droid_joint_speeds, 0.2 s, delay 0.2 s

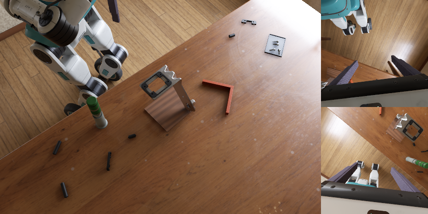R joints 105 24 -71 104 -69 110 -96, 365 -70 1085, -1 0 -100, 5 -100 0, 128. L joints -29 129 56 112 128 -93 54, 364 248 1097, 0 0 -100, -5 100 0, 128. Torso joints 326. Base. Camera 804 -736 1828, -19 42 -89, 91 41 0

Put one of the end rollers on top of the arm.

[0.01, 0.06, 0.02, 0.09, 0.02, -0.02, 0.09, 0.00, 0.01, 0.05, 0.03, 0.01, 0.02, 0.01, -0.01, 0.00, -0.001, 0.217, 0.000, 0.00]
